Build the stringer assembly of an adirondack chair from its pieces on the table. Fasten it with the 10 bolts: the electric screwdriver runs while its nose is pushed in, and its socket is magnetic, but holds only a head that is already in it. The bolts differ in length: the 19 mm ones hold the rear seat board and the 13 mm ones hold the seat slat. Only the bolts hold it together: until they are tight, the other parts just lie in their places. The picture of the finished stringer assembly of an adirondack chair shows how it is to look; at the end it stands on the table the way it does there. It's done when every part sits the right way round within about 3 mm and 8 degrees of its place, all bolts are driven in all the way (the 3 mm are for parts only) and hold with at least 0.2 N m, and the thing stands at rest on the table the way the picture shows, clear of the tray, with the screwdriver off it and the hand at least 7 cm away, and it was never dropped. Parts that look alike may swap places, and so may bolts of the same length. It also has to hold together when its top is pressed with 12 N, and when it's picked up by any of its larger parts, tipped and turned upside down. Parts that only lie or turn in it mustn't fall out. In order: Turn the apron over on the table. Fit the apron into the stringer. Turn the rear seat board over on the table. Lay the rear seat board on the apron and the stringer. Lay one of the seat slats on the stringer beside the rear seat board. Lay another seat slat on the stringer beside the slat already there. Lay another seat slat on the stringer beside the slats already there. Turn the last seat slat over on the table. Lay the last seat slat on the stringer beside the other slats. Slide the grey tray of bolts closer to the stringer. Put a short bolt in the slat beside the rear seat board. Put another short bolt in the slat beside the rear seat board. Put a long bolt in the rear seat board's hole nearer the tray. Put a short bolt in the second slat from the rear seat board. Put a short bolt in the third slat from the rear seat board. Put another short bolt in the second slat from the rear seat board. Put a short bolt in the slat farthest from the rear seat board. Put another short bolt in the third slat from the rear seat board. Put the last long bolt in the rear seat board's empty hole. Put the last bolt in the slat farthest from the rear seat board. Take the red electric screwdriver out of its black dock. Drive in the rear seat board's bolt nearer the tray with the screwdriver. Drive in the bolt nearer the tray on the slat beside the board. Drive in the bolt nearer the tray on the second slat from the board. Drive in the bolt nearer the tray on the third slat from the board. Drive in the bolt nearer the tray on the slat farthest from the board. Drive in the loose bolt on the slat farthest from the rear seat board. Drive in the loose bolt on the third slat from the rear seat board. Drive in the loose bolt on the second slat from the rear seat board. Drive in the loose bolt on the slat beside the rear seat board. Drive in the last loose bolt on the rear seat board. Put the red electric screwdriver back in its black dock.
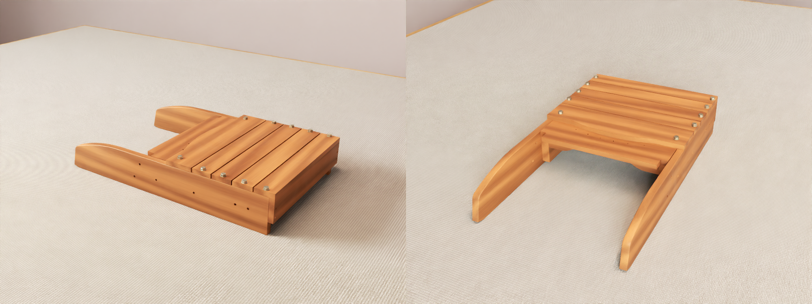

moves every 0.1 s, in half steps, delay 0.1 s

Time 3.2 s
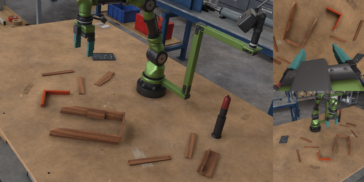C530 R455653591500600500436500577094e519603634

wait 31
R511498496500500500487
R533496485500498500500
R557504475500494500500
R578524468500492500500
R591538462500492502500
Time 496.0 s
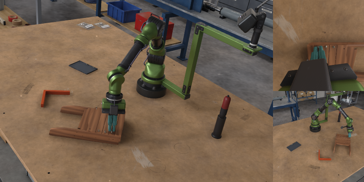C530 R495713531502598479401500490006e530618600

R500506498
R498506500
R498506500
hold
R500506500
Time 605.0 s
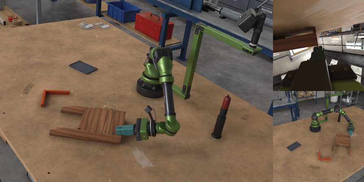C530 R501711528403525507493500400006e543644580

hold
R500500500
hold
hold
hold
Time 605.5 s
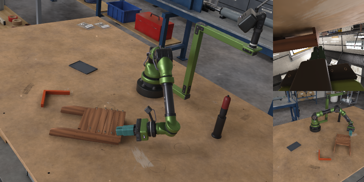C530 R501711528403525507493500400006e543644580

hold
hold
hold
hold
hold
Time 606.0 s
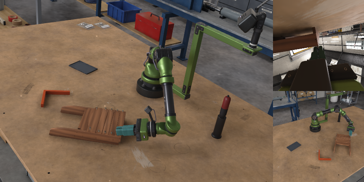C530 R501711528403525507493500400006e543644580

hold
hold
hold
hold
hold
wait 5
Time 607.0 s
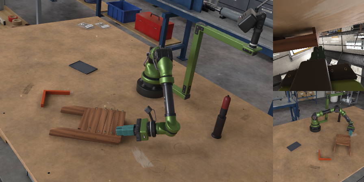C530 R501711528403525507493500400006e543644580

hold
hold
hold
hold
hold
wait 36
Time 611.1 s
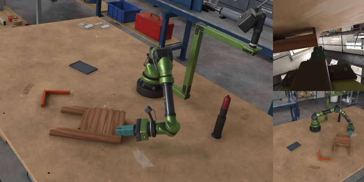C530 R501711528403525507493500400006e543644580

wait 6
R500500500500500500514
R500502500500500500505
hold
hold
hold
R498496500
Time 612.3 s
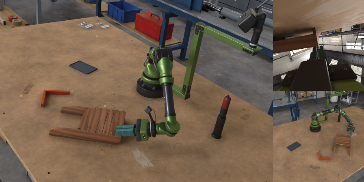C530 R501711528403525507493500400011e543644580

R500490500
R500486500
R502482500
R504460503499502492500
R510438504499504484540
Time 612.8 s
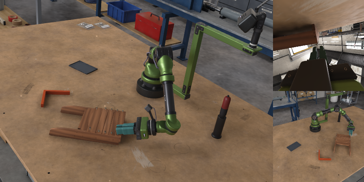C530 R501706528404527508492500400011e543639582

R535436510498504473540e486440536
R562446516497506467540
R576456520495506465540
R581466523496506463538
R589474528496506463500
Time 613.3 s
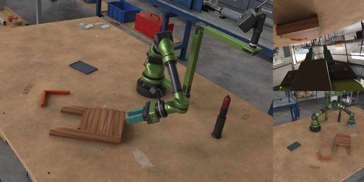C530 R515693532415551510488499401048e541624592

R592476531495508465500
R592476533495508465500e493470529
R590474533494506463500
R588472530494506463500
R591472529494506465500
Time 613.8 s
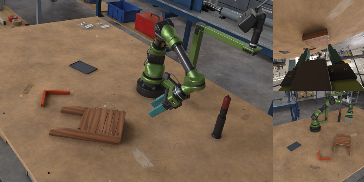C530 R542685541441580511482499402064e540616601

R593476529494506465500
R593478529494508465500
R589476526492508464500
R589474526492506462500
R589474528492506462500e486484524
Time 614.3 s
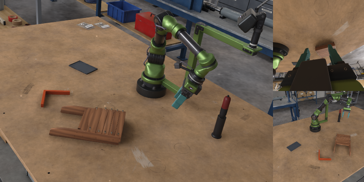C530 R564679548468594507476499403064e539610608

R589474528492506464500
R591474529492506464500
R595474529490506464500
R591474529490506464500
R587476528490506464500
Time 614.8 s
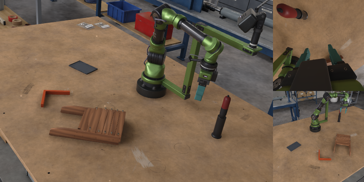C530 R589671556501600499471499404064e538606616

R586476530490506464500
R584478532489506466500
R569492525490504472500
R550506516493502481500e495498507
R525508506
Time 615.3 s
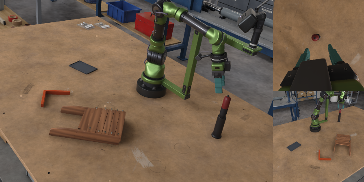C530 R610667563530595489466500406064e537603623

R508502501
R500500500500500498500
hold
hold
R500500500
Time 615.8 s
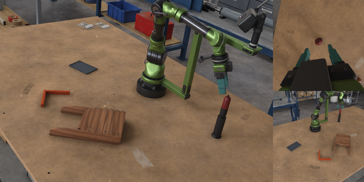C530 R613668564533594488466500406064e537603622

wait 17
R507512497500500500488
R517536493
R526556492500500502484
R530566493501500504500
R528562492503500507500
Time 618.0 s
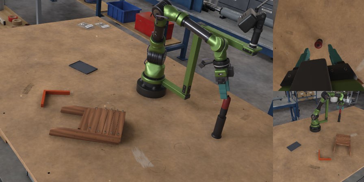C530 R617679562531594489466500406055e539606615

R520548491503500509500
R511530494501502508500
R505514497
hold
hold
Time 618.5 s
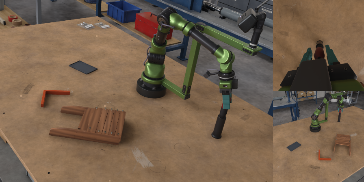C530 R621686561526596490465500406048e544610609

R500498500500498500460
R500498500500498500460
R500500500500500500460
R500500502500500500460
R500500502500500500469
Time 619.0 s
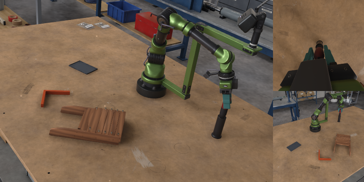C530 R620686561526596490466499406031e544609609

hold
hold
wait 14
R498498502
R491474505499500492500
R480446509495500481500
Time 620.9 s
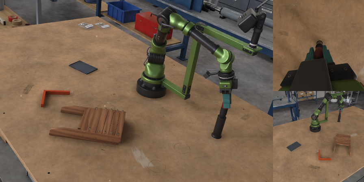C530 R620685561527596489466499406031e542608611

R470428511492500474500
R463426514490500474500
R461434514492500476500
R466442511493500479500
R472444510494500485500
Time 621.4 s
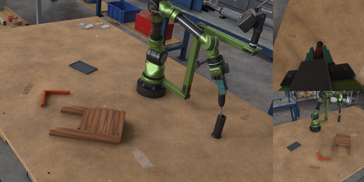C530 R611668564548586483465500406031e530601630

R481442507495500491500
R489450504
R496472501
hold
hold
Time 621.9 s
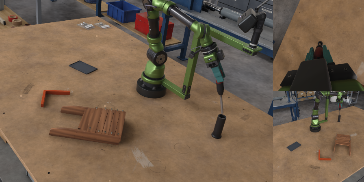C530 R608657566552583481466500406031e526601635

hold
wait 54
R489500492500504500500
R464504474502510502500
R428510454503518505500
R394514439503528507500e496498514
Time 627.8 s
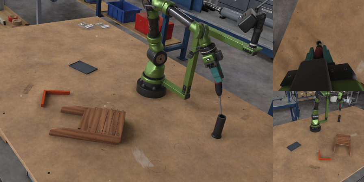C530 R602658562550584479461500408031e525601635

R359516433505538509500e504494525
R328516436506544511500e510494528
R295514449508550511500e516492529
R268510471510556512500e526490526
R266504497511556510500e529492521
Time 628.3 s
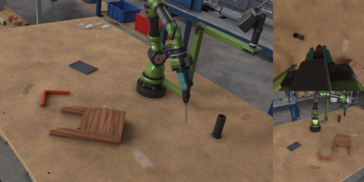C530 R557662547532589468428500431031e528599642

R281496526511554508500e526494514
R298490549513552508500
R315488568513550508500e511498510
R335484581511548506500
R361482585510542504500
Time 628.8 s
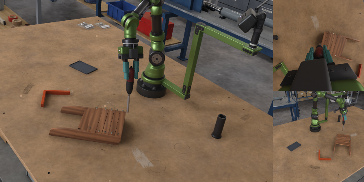C530 R497660561507595468403500477031e532598646

R392484578510534502500
R428488559508524501500
R462492532504514501500
R488496512
hold
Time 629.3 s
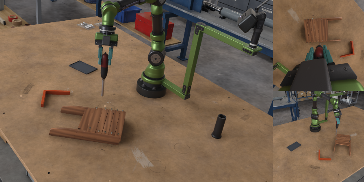C530 R480657574501596472400500496031e531598647

hold
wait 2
R500512498
R500538498
R502554500
R502550500
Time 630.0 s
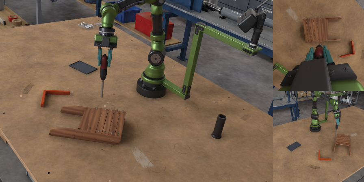C530 R480664574501596472400500496031e530598647

R500536502
R500516502
hold
hold
hold
hold
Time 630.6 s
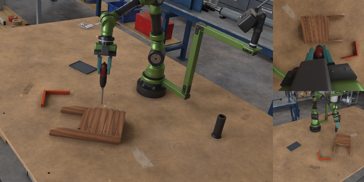C530 R480669574501596472400500496031e529598647

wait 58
R495502493
R488504486
R484504483
R484500485
R486498486
